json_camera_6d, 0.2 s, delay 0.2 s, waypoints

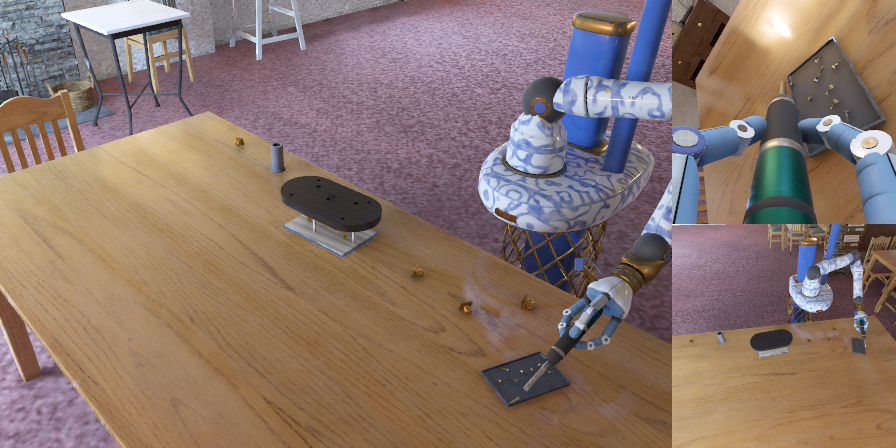R 469 222 1211, -72 66 -21, 25 53 81, 21, tips 0 -23 145, 16 10 146, -13 8 146. Base. Camera 933, 0 -84 -54
{"arm": {"position": [0.469, 0.222, 1.211], "rotation": [-0.648, -0.531, 0.546, 0.249, 0.530, 0.811], "gripper": 0.021, "thumb": [0.000, -0.023, 0.145], "index": [0.016, 0.010, 0.146], "middle": [-0.013, 0.008, 0.146]}, "base": [0.000, 0.000, 0.000]}

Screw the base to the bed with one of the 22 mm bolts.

{"arm": {"position": [0.477, 0.240, 1.230], "rotation": [-0.642, -0.599, 0.479, 0.077, 0.571, 0.818], "gripper": 0.007, "thumb": [0.001, 0.008, 0.126], "index": [-0.017, -0.017, 0.113], "middle": [0.014, -0.009, 0.127]}, "base": [0.000, 0.000, 0.000]}
